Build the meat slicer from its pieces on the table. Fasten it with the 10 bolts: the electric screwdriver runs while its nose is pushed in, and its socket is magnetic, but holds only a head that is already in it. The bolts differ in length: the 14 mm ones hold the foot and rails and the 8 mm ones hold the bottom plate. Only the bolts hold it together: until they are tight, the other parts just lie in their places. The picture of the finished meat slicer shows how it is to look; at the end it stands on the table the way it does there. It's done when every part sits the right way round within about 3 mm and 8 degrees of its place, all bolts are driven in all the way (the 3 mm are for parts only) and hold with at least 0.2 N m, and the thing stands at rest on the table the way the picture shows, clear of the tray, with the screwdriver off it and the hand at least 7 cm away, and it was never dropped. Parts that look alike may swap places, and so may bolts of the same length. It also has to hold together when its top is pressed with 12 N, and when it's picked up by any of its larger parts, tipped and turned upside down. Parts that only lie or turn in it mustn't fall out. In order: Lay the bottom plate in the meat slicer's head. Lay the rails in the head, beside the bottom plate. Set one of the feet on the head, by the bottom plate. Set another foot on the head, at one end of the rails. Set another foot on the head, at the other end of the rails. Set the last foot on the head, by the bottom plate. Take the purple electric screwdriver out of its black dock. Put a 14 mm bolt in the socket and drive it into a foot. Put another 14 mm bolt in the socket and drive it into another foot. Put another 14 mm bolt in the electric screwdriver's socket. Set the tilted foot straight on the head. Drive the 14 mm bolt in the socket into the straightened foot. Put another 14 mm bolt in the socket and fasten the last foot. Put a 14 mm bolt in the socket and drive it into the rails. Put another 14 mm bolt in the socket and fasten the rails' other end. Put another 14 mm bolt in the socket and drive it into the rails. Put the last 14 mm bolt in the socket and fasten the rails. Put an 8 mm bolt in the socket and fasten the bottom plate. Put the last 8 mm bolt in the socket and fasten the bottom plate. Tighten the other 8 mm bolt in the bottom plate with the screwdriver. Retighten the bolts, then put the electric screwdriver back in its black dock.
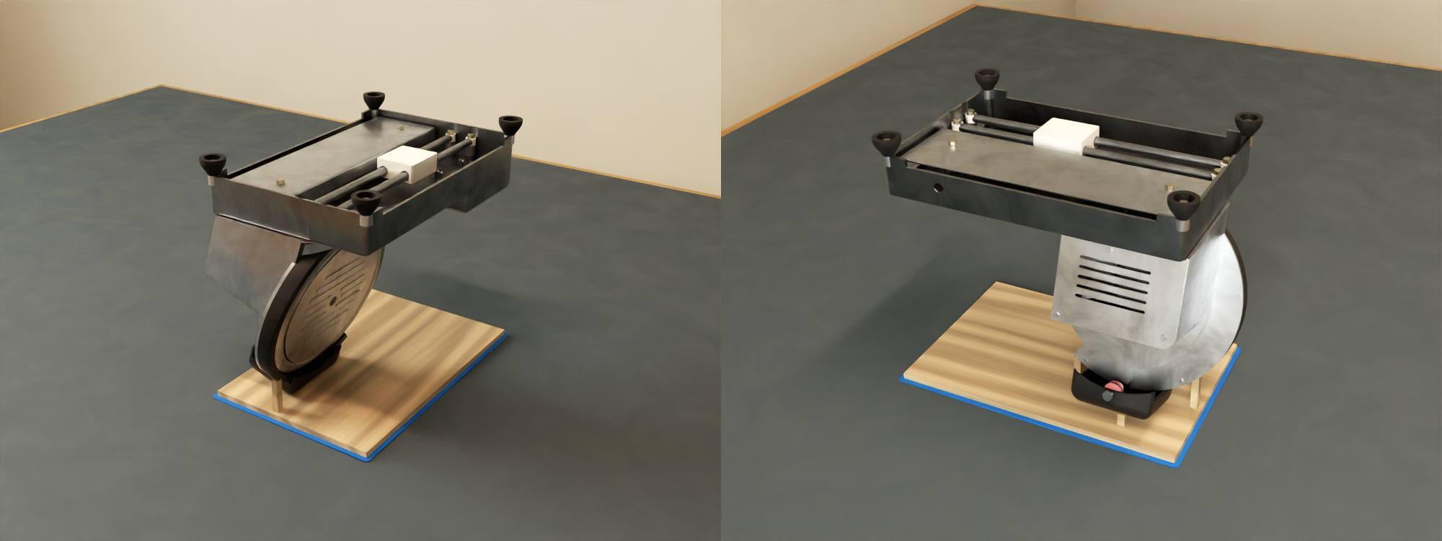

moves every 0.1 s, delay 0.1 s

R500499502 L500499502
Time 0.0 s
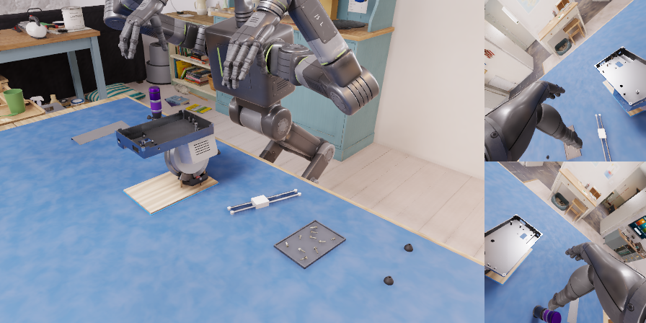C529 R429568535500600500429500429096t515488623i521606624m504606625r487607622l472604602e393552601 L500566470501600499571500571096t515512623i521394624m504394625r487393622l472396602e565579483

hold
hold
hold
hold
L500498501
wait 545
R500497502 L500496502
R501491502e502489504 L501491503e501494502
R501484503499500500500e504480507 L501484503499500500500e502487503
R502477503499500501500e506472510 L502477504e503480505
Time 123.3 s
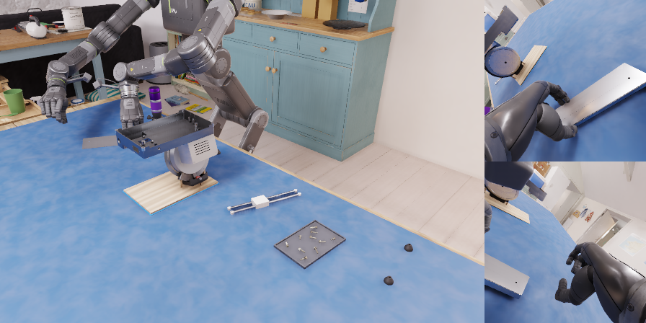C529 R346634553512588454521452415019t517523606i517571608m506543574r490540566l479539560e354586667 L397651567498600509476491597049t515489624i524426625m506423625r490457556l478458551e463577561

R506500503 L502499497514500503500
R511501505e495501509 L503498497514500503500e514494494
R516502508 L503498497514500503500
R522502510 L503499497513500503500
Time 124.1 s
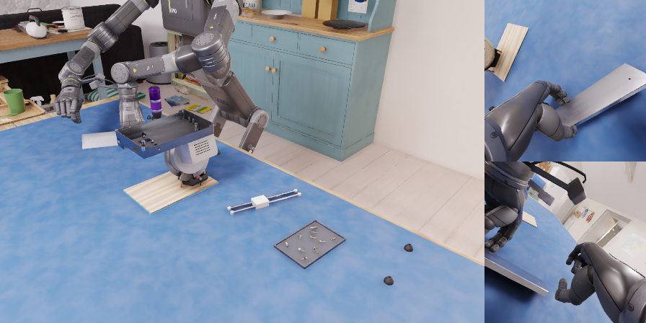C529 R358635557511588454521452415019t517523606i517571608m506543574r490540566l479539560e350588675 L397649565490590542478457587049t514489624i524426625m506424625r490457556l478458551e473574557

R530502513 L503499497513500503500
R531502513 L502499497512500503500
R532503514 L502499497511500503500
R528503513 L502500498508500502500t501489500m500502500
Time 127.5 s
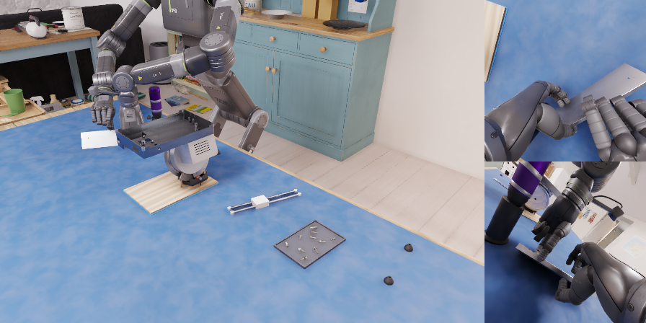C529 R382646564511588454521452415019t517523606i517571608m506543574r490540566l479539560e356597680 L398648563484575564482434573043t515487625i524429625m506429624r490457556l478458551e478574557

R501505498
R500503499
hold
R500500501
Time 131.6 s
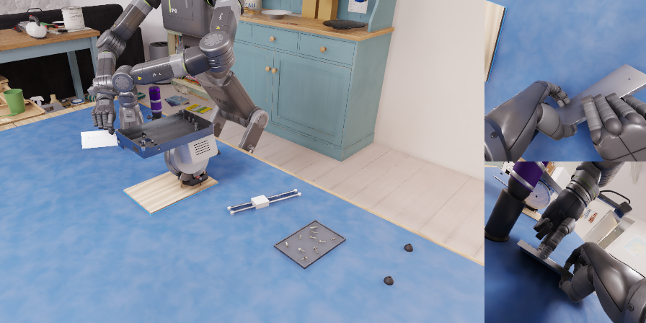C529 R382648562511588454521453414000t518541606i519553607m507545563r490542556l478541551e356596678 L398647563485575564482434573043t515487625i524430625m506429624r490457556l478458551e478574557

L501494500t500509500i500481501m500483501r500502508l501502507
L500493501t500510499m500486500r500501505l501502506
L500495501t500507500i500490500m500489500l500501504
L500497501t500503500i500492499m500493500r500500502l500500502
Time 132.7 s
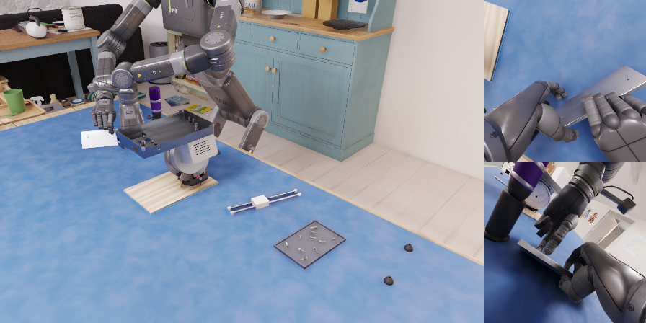C529 R382648562511588454521453414000t518541606i519553607m507545563r490543556l478541551e356596678 L398645563485575564482434573073t515497625i524409625m506408625r490460566l479461559e479573556

hold
Lm499500500
Li500497500
hold
hold
Lm501501500
hold
Li500497500
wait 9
Ri503487491
hold
hold
hold
Rt501512493
L501498501
L501495499
L502489496
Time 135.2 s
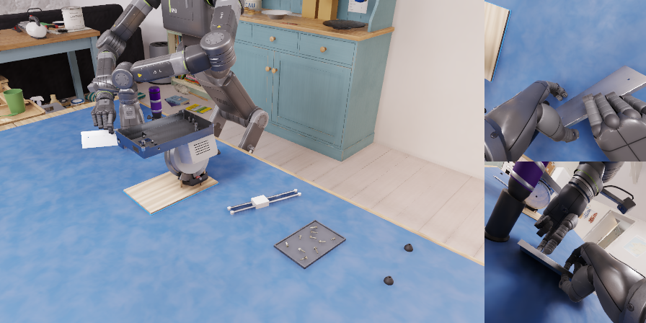C529 R382648562511588454521453414000t518541606i519553607m507545563r490543556l478541551e356596678 L398645563485575564482434573073t515497625i524409625m507409625r490460566l479461559e479573556

L502483493i500501500
R500497501 L502477491i500502500e504487494
R500494501 L502474489t500501500
R500487501 L503472489500500501500
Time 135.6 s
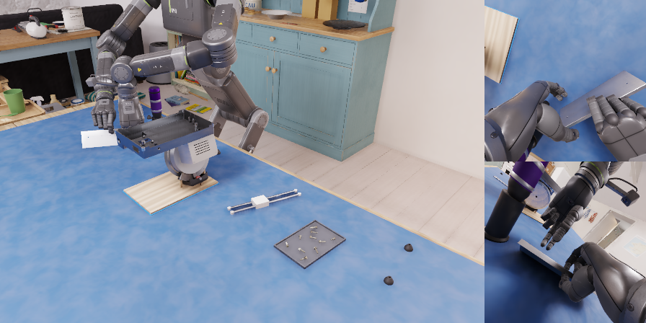C529 R382648562511588454521453414000t518541606i519553607m507545563r490543556l478541551e356596678 L399638559485575564481434573073t515497625i524408625m507409625r490460566l479461559e480570555

R500479502500501501500 L503470488
R499468501501501503500 L504468488501500504500
R496461502503502506500 L504465488501501507500
R490451501504503509500 L504461488501501511500m500499500
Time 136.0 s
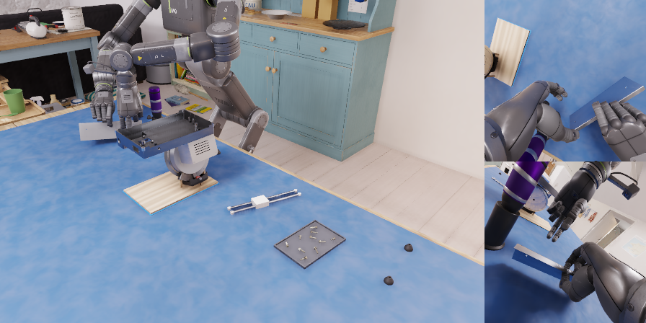C529 R382639563508589455521455413000t517541606i519553607m507545563r490543556l478541551e357598680 L400626554482574565484433572074t515498625i524409625m507409625r490460566l479461559e483565553

R488447501506503511500 L504459488502500514500
R486441501505503512500 L503457488502500516500e528486499
R487440501504502512500 L503455489502500516500
R489441501501501510500 L500453491502500515500
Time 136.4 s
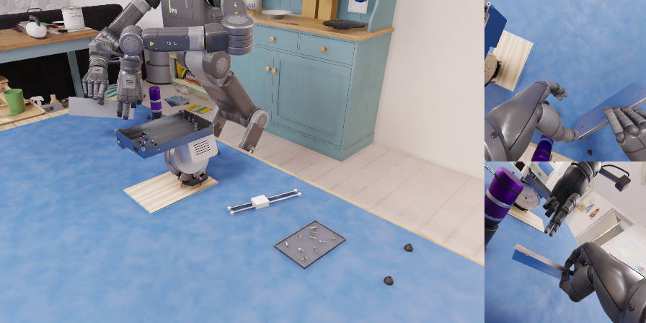C529 R377618563493592462524464410000t517541606i519553607m507545563r490543556l478541551e353593678 L401610549469568566498430571074t515498625i524409625m507408625r490460566l479461559e493560552

R491441501498500508500 L498451494502500514500
R495442501495498506500 L496449496502500512500
R499442500492497506500 L495448498502500509500
R503443498491496506500 L494446499502501507500
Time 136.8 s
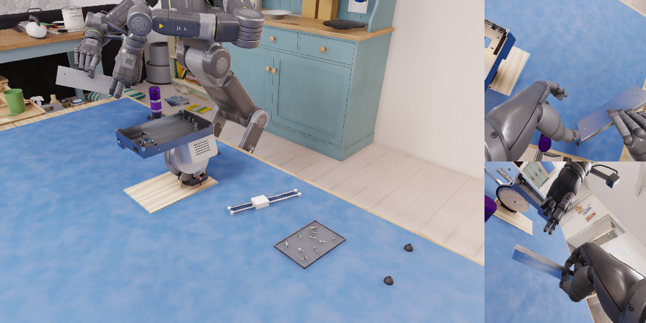C529 R373595563483589458529464411000t517541606i519553607m507545563r490543556l478541551e347584674 L400590546457560568510429569074t515498625i524409625m507408625r490460566l479461559e500555552

R506444497491495507500 L494445498502502506500e493483496
R508447496493496508500 L494447499503503505500
R508452496495496508500 L494453500503503503500
R506463497497497507500 L493465504502503502500
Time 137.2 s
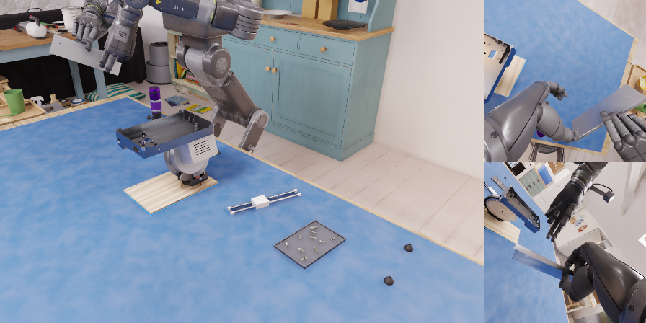C529 R376574560477582448537458418000t517541606i519553607m507545563r490543556l478541551e344576670 L398569545455554571518427567074t515498625i524409625m507408625r490460566l479461559e498549551

R503474499498498506500 L492479508501503502500
R502485500 L490493514
L489504517
L489509519
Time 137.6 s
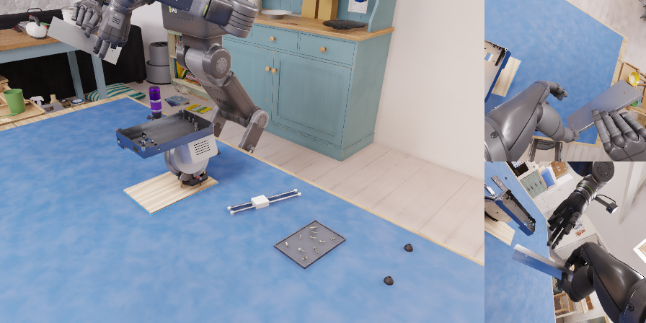C529 R377565559473579445542459419000t517541606i519553607m507545563r490543556l478541551e344569666 L394562548456552573521427565074t515498625i524409625m507408625r490460566l479461559e494547550

L491510517501500500500
L493507514
L495505510
hold
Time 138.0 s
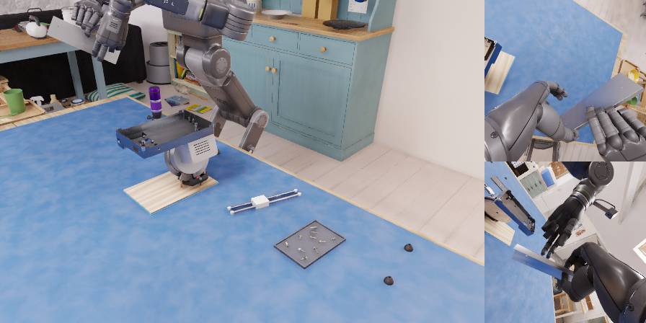C529 R377565559473579445542459419000t517541606i519553607m507545563r490543556l478541551e344569666 L391566554456551573521426564074t515498625i524409625m507408625r490460566l479461559e492549550

L499500503
L500499502
R500498502
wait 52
Rt502511493
hold
hold
hold
hold
hold
hold
hold
hold
hold
hold
hold
hold
hold
hold
hold
hold
hold
hold
hold
hold
hold
Rt502511494
hold
Ri503487490
hold
hold
hold
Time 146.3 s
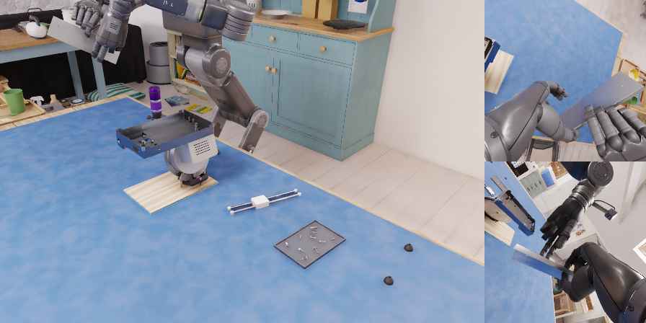C529 R377564559473579445542458419000t517541606i519552607m507545563r490543556l478541551e344569666 L390567555456551573521426564074t515498625i524409625m507408625r490460566l479461559e492549550

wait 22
L500499502
L499500504501499501500
L498502506502499502500
L497505508504498504500
L496507510505498506500
L496508511506498506500
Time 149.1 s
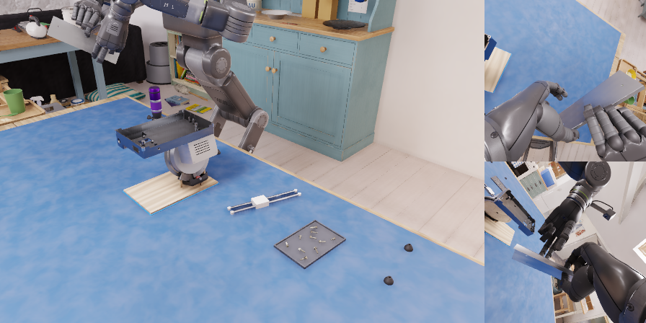C529 R377564559473579445542458419000t517541606i519552607m507545563r490543556l478541551e344569666 L390568556453548574522425563074t515498625i524409625m507408625r490460566l479461559e493551550

L495507512506498505500
L495505511504498503500
L496503509502499502500
L497501506
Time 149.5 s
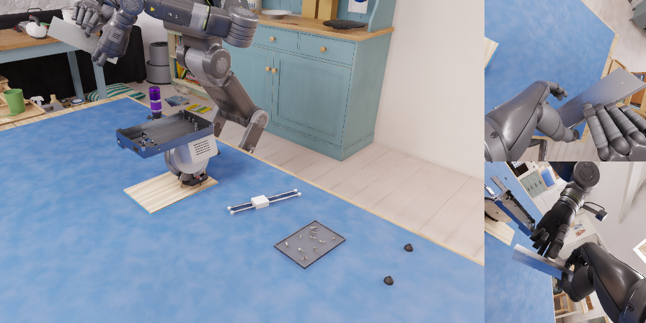C529 R377564559473579445542459419000t517541606i519552607m507545563r490543556l478541551e344569666 L388571560448539576526422557074t515498625i524409625m507408625r490460566l479461559e495554551

L498500505
hold
hold
Li500502500m500501500
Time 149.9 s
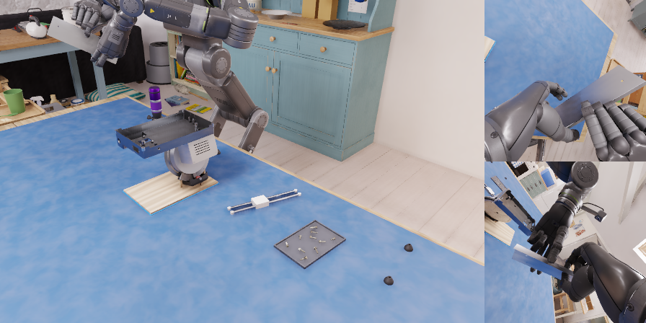C529 R377564559473579445542459419000t517541606i519552607m507545563r490543556l478541551e344569666 L387571562448538576526422557074t515498625i524409625m507408625r490460566l479461559e495555551

Lt500495500i500507500m500506500
Lt500489500i500512500m500512500
Lt500489500i500513500m500512500
Lt500490500i500512500m500512500
Lt500503500i500499500m500512500
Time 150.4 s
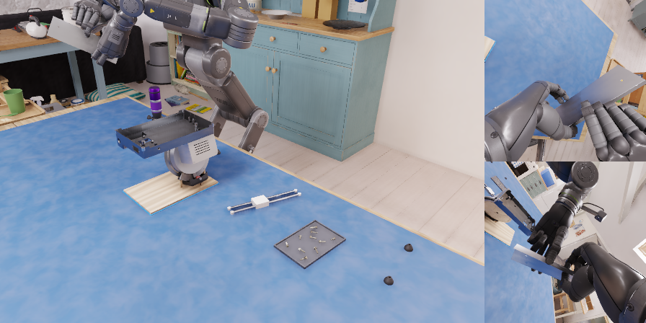C529 R377564559473579445542459419000t517541606i519552607m507545563r490543556l478541551e344569666 L387571562448538576526422557054t515489625i524421625m507420625r490460566l479461559e495555551

Rt503511494 Lm500512500
Lm500513499
Lt500494500i500506500m500500499
Lt500488500i499509500m500501498r500500498l500500498
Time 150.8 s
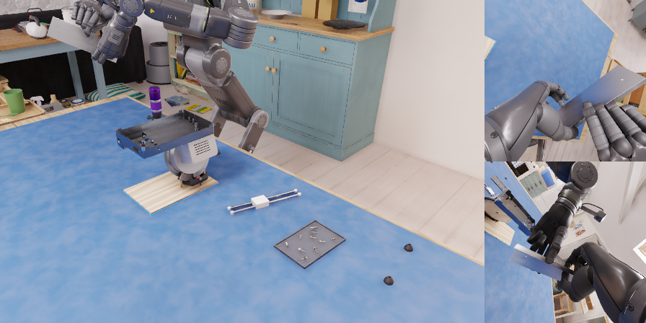C529 R377564559473579445542459419000t517541606i519553607m507545563r490543556l478541551e344569666 L387572561448538576526422557055t515494625i524419625m506428627r490460566l479461559e495555551

Lt501485499i499510499m500502497r500500497
Lt501488499r500500497l501500497
Lt501488499i500506499m500507498r500500497
Lr500500497l501499498
Lr500500497l500500498
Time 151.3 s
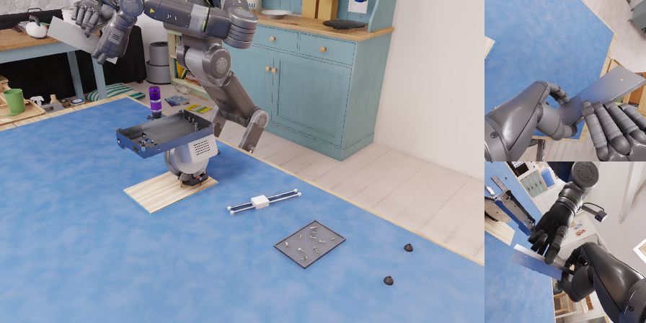C529 R377564559473579445542459419000t517541606i519552607m507545563r490543556l478541551e344569666 L387571562448538576526422557049t514489625i523425625m506424625r490460562l479461556e495555551

Lr500500497l500500498
Ll500500498
Lr500499497l500499498
Ll500499498
hold
Lt502488499r500499499l500499499
Ll500499499
Lr499499499
Lr499499499
Lr499498499
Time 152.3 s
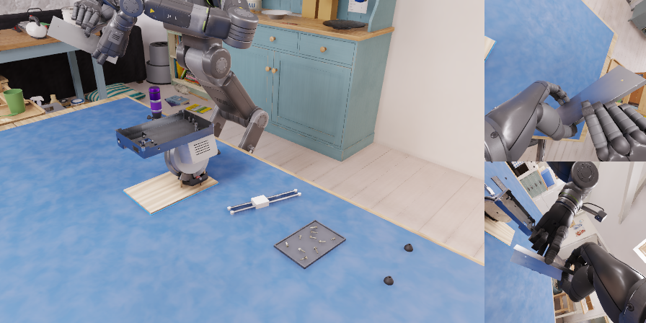C529 R377564559473579445542459419000t517541606i519552607m507545563r490543556l478541551e344569666 L387571562448538576526422557049t514489625i524426625m507424625r490458556l478458551e495555551

hold
Rt501506497i501493495
Rt499500500i500499500
Rt500499500i500501500
Rt500498500i500502500
Rt501497500i500503500
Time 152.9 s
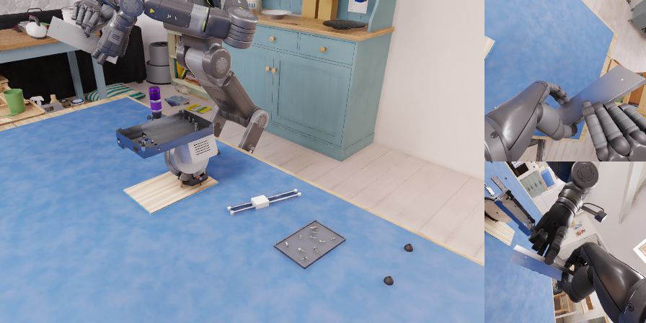C529 R377564559473579445542459419000t517540607i519553608m507545563r490543556l478541551e344569666 L387571562448538576526422557049t515488625i524425625m507424625r490457556l478458551e495555551

Rt501497500i500503500
Rt500492501i499508500m500499504r500500503l500500502
Rt499488501i498513500m500499506r500499504l500499503
Rt499488500i498513500m500500507r500498507l501498506
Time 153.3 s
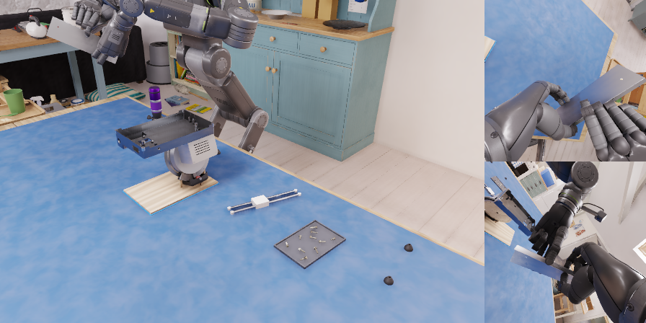C529 R377564559473579445542458419003t517534607i518560608m507544565r490542557l478541552e344569666 L387571562448538576526422557049t515488625i524425625m507424625r490457556l478458551e495555551

Rm500500506
Rt500496499m500500505r500500504l500500503
Rr500500502l500500502
Rr500500502l500500502 Lt500488499
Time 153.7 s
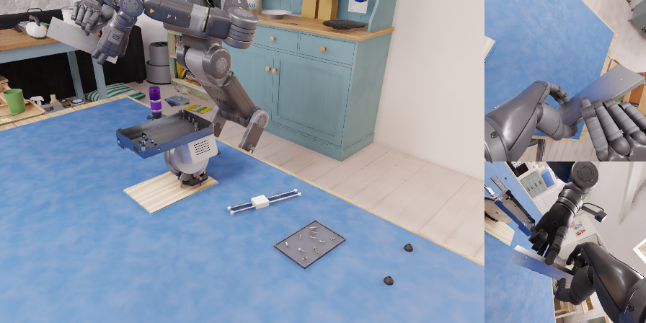C529 R377564559473579445542458419018t517524606i517570608m507544572r490541564l478540557e344569666 L387571562448538576526422557049t515488625i524425625m507424625r490457556l478458551e495555551

Rm500500502
Rr500500501
Rm499500502l500500501
hold
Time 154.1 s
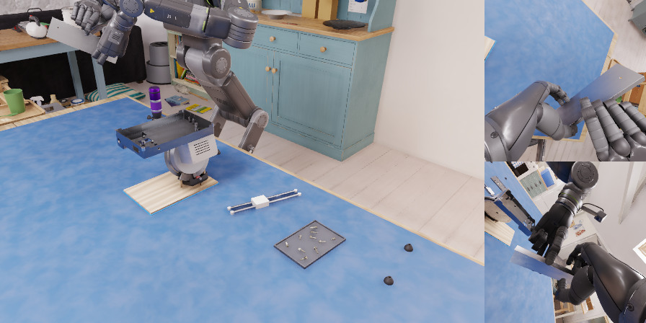C529 R377564559473579445542458419018t517523606i517571608m506544574r490541565l478539559e344569666 L387571562448538576526422557049t515488625i524425625m507423626r490457556l478458551e495555551

hold
Lt499489499
hold
hold
hold
Rm501500501
hold
hold
hold
Lt498489499
hold
hold
Rm499500500
hold
hold
hold
hold
hold
hold
hold
Rm501500501
hold
hold
hold
Rm500501500
hold
Lt498489499
Rm499500501
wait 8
Rm500499501
hold
hold
Rm501500501
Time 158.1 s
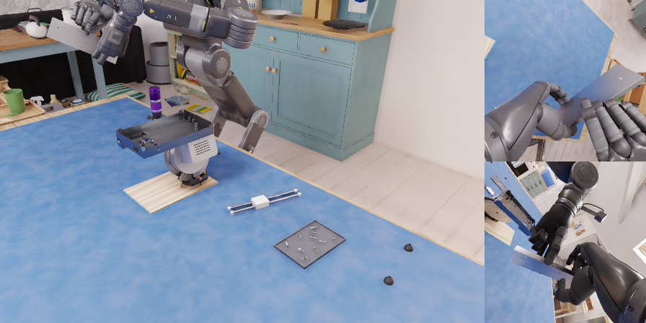C529 R377564559473579445542458419018t517523606i517571608m506543574r490541565l478539560e344569666 L387571562448538576526422557049t515488625i524425625m506423626r490457556l478458551e495555551

Lm500507499
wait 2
Lm500508498
Li500507499
R500498503m499501500
R501495505
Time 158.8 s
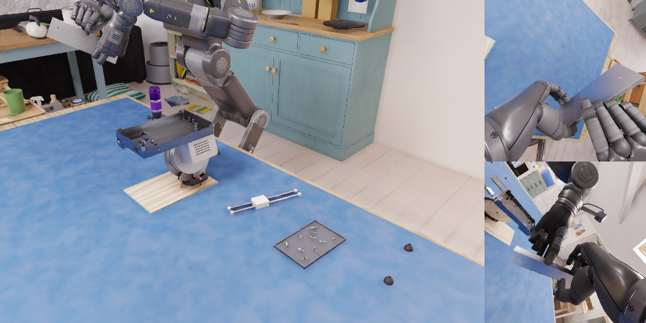C529 R377564559473579445542459419018t517523606i517571608m507543575r490541565l478539560e344569666 L387571562448538576526422557049t515488625i524425625m506423626r490457556l478458551e495555551

R503490508
R505485511
R504483515 L501499501t501489499
R500484520501500499500 L501500500499499500500i499506499
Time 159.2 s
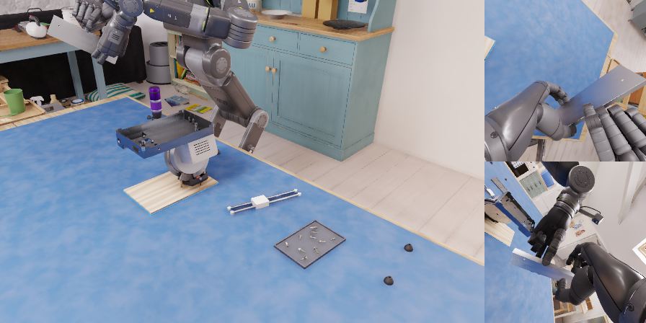C529 R378561561473579445542458419019t517523606i517571608m506544575r490541565l478539560e343568666 L387571562448538576526422557048t513488624i524426625m507423626r490457556l478458551e495555551

R493488524501500498500 L504500495498498498500
R485494528502500497500e485496523 L509502489496497496500
R478500532503499495500 L515503479493494493500
R473504535504499494500 L520505471491492491500
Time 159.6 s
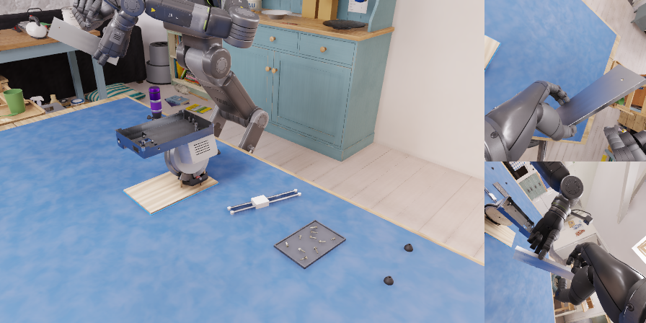C529 R376557570475580446541459419019t517523606i517571608m506544575r490541565l478539560e339566672 L388572559447541574523423560048t513488624i524426625m507424626r490457556l478458551e496554551

R470507538505500493500 L524505465489491489500t501489499
R468509540506500493500 L526506462488491488500e510487500
R466509543506501492500 L527504460488491488500t502489499
R465508545507502491500 L527504461488492488500
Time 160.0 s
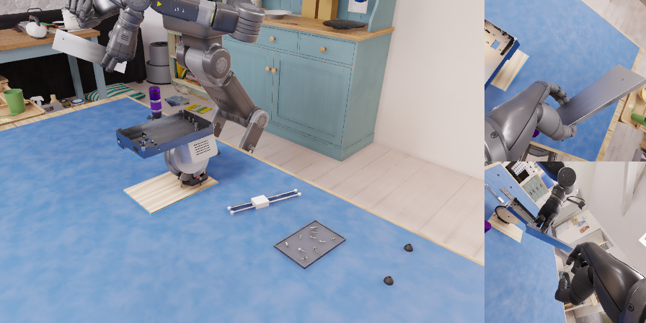C529 R364560584482585451538460417019t517523606i517571608m506544575r490541565l478539560e332567688 L397575545446558561505430571048t513488624i524426625m507424626r490457556l478458551e500550551

R464508547508503491500 L528504462487492487500
R465508547509504491500 L528503463487492487500
R466508548510506492500 L530503464487492487500
R468508549510508492500 L532504464487491487500
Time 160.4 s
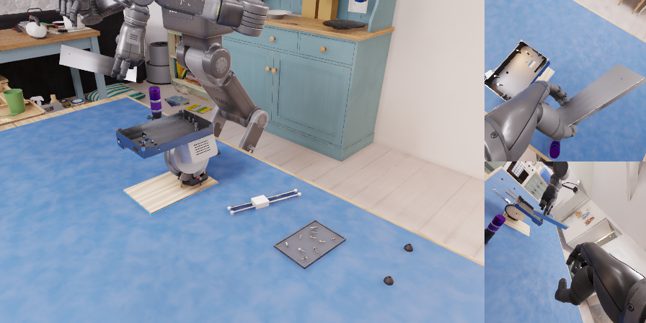C529 R350564603491591460530465412019t517523606i517571608m506544575r490541565l478539560e329566708 L408578529452576544485444581048t514488624i524426625m507424626r490457556l478458551e503547551

R470508550511509493500 L535505466487491486500
R472508550511510494500 L536507468487490485500e506493501
R474508549511512495500 L539508471487489484500
R476510550511513495500 L542510473487488483500
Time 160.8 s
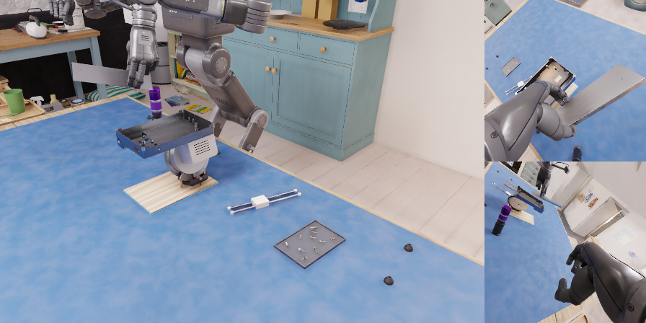C529 R338567622497597474516475405019t517523606i517571608m506544575r490541565l478539560e329562726 L422581514464590524466463586048t514488624i524426625m507424626r490457556l478458551e505545552

R479510549511513496500 L543513475488488482500
R481509548510514497500 L543514477488488482500
R483507545510514498500 L543516478489488481500t501488499
R486506540509512499500 L543517481490488482500
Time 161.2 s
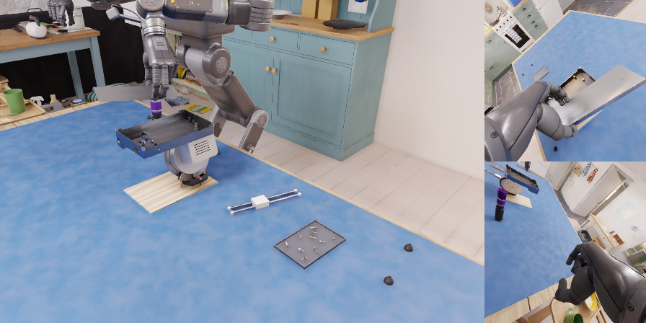C529 R329572642499599489497489401019t517523606i517571608m506544575r490541565l478539560e333556743 L440587502485599504446488583048t514488624i524426625m507424626r490457556l478458551e507544552

R489505530507509499500 L538520484491489484500
R493503520504506500500 L530520487492492488500
R497501511502503500500 L519520491495495492500
L511517495497497495500e499503500
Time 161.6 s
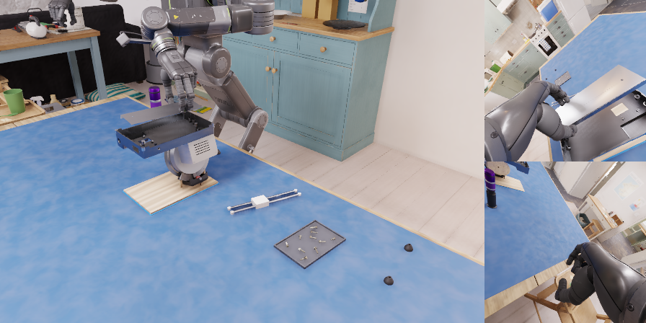C529 R324574655500600498483498401019t517523606i517571608m506544575r490541565l478539560e337550753 L456595495507599491434511574048t514488624i524426625m507424626r490457556l478458551e508547553

L505514499
L501509500
L499505501
hold
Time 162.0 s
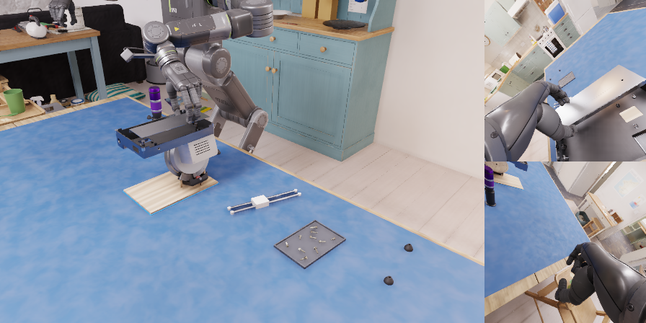C529 R324574656499600499483499402019t517523606i517571608m506544575r490541565l478539560e338549754 L459601493512599489433516572048t514488624i524426625m507424626r490457556l478458551e508548553

hold
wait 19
Lt502488499
hold
hold
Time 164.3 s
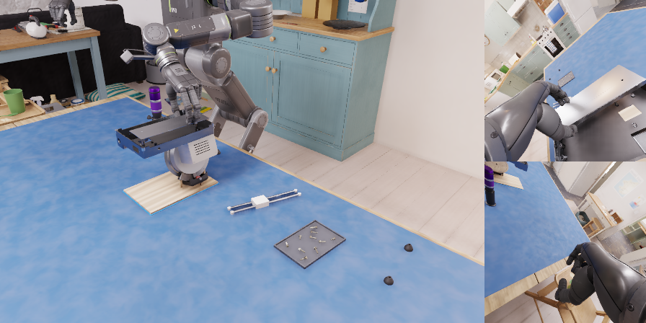C529 R324574656499600499483499402019t517523606i517571608m506544575r490541565l478539560e338549754 L459602493512599489433516572048t514488624i524426625m507424626r490457556l478458551e507549553

Lt501488499
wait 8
L501500500500500499500
L501502500499500498500
L501505500498501497500
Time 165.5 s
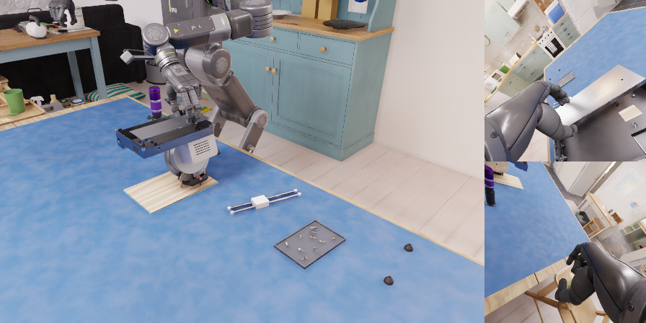C529 R324574656499600499483499402019t517523606i517571608m506544575r490541565l478539560e338549754 L459602493513599489433517572048t515488624i524426625m507424626r490457556l478458551e507549553

L501507500498501497500
L501508500499501498500
L501508500499501498500
L500506500
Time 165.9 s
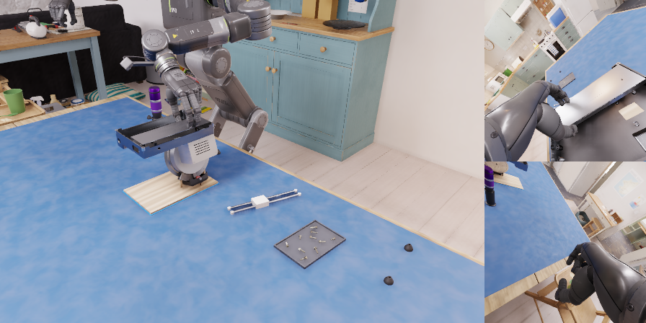C529 R324574656499600499483499402019t517523606i517571608m506544575r490541565l478539560e338549754 L459605493516598487435520573048t515488624i524426625m507424626r490457556l478458551e506550552

L500504501
L500502501
L501501500
Lm499506499
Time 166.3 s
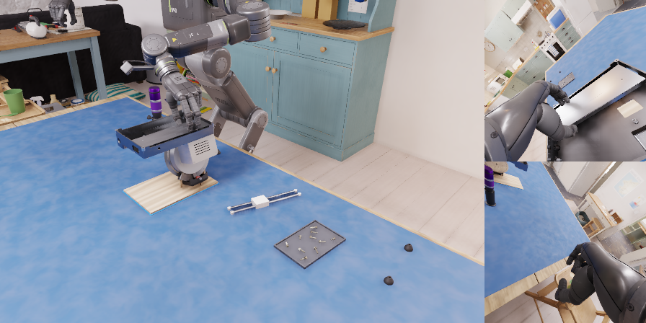C529 R324574656499600499483499402019t517523606i517571608m506544575r490541565l478539560e338549754 L459607493517598486435522573048t515489624i523426625m507424626r490457556l478458551e506551552

Lt500488499i500508499m499507499
L500500501t500489499i500508499m500506499
hold
Lt501488499m500507499
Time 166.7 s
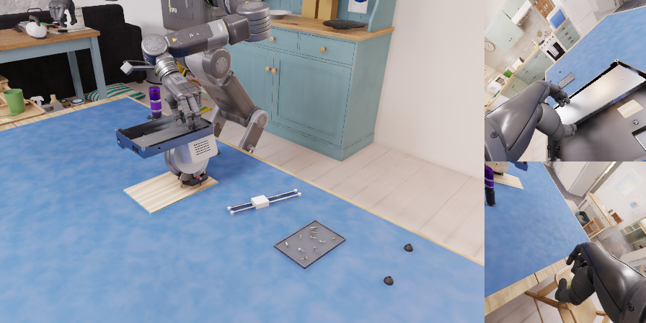C529 R324574656499600499483499402019t517523606i517571608m506544575r490541566l478539560e338549754 L459607493517598486435522573043t514486624i524428625m506428625r489457556l479458551e506551552

Li499506499
hold
hold
Lt502488499
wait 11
Lm499507498
hold
